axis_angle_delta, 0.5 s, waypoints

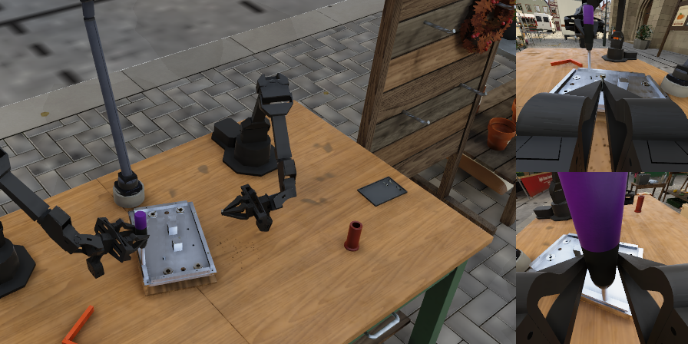R 325 -141 933, 1 93 -37, 100 -1 1, 31. L 356 120 898, -29 -95 -11, -96 30 -1, 2. Camera 1455 -764 2194, -58 52 -63, 63 77 7

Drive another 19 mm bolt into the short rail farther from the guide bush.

right gripper: 2.1
left position: 0.0 -0.1 0.1; rotation: -0.07 0.96 -0.27 0.6; gripper: 0.0
